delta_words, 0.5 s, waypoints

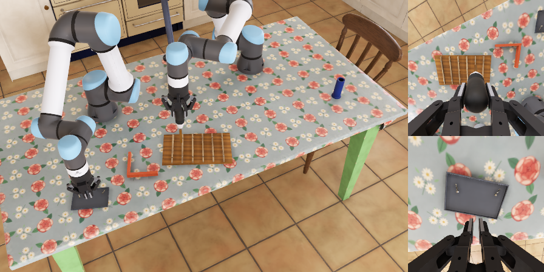R -474 1304 910, 0 100 0, 96 0 30, 10. L -111 1098 1146, -2 100 -3, -100 -3 -3, 36. Camera 2151, -1 73 68, 100 1 0

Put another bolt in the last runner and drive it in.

R left 15 down 6 away 11 cw 39 L up 1 close 9
